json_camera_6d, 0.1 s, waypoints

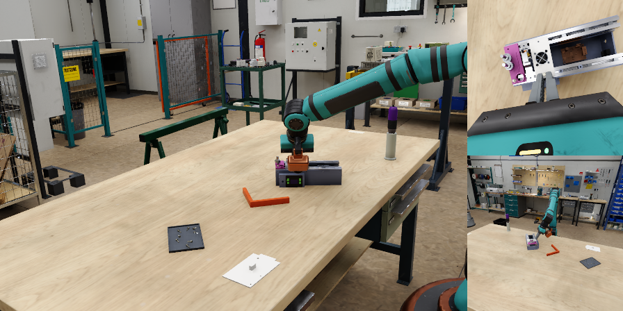R 225 26 1592, 9 70 71, 99 -2 -10, 6. Base. Camera 1361, -5 -95 -30
{"arm": {"position": [0.225, 0.026, 1.592], "rotation": [0.058, -0.718, 0.694, 0.994, -0.021, -0.104], "gripper": 0.006}, "base": [0.000, 0.000, 0.000]}

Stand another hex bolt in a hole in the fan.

{"arm": {"position": [0.224, 0.030, 1.595], "rotation": [0.057, -0.718, 0.694, 0.994, -0.022, -0.104], "gripper": 0.000}, "base": [0.000, 0.000, 0.000]}
